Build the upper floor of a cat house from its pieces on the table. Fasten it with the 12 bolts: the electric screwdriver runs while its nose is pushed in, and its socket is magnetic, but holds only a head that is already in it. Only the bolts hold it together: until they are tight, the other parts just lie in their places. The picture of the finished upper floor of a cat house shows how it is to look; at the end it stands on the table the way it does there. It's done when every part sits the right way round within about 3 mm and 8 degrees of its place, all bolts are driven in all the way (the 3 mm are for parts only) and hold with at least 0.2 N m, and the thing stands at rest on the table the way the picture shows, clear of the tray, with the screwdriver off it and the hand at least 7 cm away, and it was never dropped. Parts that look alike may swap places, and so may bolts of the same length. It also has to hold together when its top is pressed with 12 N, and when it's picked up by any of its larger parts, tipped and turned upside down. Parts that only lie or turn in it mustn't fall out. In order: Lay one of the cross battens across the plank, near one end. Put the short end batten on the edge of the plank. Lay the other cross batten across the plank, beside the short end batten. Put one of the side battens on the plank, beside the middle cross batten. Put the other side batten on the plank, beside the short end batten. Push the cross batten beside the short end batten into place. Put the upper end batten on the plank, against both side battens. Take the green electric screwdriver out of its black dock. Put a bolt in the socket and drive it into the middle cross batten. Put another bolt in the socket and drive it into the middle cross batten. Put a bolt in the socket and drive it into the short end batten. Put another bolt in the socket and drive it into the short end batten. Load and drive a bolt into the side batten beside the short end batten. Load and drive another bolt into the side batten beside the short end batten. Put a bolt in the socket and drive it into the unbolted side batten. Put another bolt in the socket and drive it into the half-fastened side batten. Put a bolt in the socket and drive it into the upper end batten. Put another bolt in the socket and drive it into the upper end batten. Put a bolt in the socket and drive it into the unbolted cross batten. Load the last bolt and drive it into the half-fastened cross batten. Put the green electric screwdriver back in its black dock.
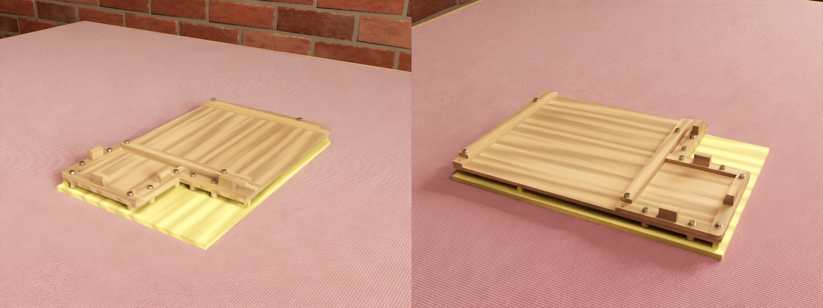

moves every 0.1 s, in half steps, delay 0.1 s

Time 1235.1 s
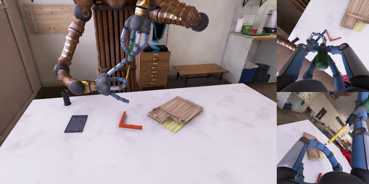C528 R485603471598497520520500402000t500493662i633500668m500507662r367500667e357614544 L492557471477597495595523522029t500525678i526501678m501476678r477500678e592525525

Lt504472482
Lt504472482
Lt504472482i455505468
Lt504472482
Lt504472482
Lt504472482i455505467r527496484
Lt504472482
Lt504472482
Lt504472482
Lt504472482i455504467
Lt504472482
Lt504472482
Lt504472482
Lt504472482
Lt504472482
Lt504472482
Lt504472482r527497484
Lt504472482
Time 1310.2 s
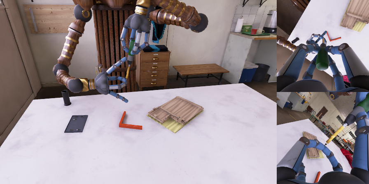C528 R484600469598499519519500402000t500493662i633500668m500508662r367500668e357613541 L492556471477597496595523522029t500525678i525500678m501476678r476500678e591526524

R500494504 Lt504473483
R500494504 L500496502500492500500t504473483
R500494502e495494492 L500498504506466501500t504473483r532499479
R502494502 L500498504512440503500t504473483
R502496504 L500498504514424502500t504473483i459498472e502490502
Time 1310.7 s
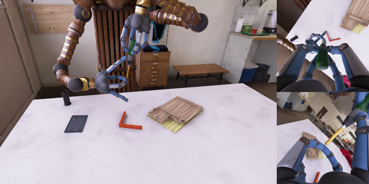C528 R484599469598499519519500402000t500493662i633500668m500508663r367500668e356612541 L492556471477597495593523528029t500525678i525500678m501476678r476500678e591525524

R502496504 L500500502517416504500t504473483
R500496504 L502498502519414504500t504473484e502488502
R502496504e499504494 L502498504519412504500t504473484
L502498504519412504500t504473483i458499471e502486502
R500494502e499504492 L500498502519414504500t504473483
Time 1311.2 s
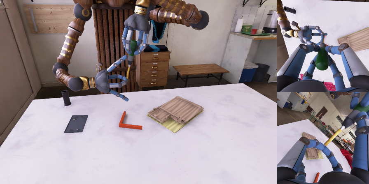C528 R485598470598499519519500402000t500493663i633500668m500508663r367500668e356612541 L493556471479598494537514592029t500525678i525500678m501476678r476500678e592522525

L500494502515424504500t504473483e500484498
R498496504e497506494 L498498504512440503500t504473483i459499472
R498492502 L500494502502484502500t504473484
L500498504490542499500t504473483
L500500502484578498500t504473483
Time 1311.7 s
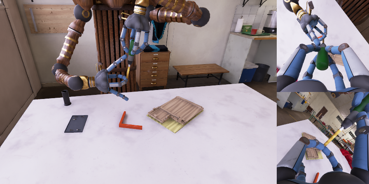C528 R485597470598499519519500402000t500493663i633500668m500508663r367500668e356612540 L492556471480598494481503598029t500525678i525500678m501476678r476500678e592518525

L500498500482588498500t504473483
L498498500481588496500t504473483e496514498
Rm501498498e502498496 L498498502481588496500t504473483
R500496504 L496500504481588496500t504473483m500541470e496512496
R502498502 L498502504482586498500t504473483
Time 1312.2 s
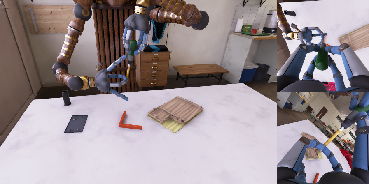C528 R485597470598499519519500402000t500493663i633500668m500508663r367500668e356611541 L492556470478597494558518579029t500525678i525500678m501476678r476500678e592523524

L498496502482586498500t504473483m500540471
R500498504 L498502502481586496500t504473483e493512495
Lt504473483i459498472
L498500504504480502500t504474484i460498473
L500500504506464503500t504474484
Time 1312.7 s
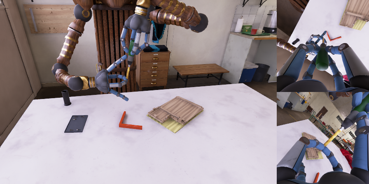C528 R485598470598499519519500402000t500493663i633500668m500508662r367500668e356612540 L492556470477597496596523518029t500525678i525500678m500476678r476500678e591526524

R500496504t500501499 L500500504498502500500t504474484i459499472
L500500504496522498500t504474484
L500502502498514500500t504473483
R500496502 Lt504473484
Rm502498499 L498500502t504473484
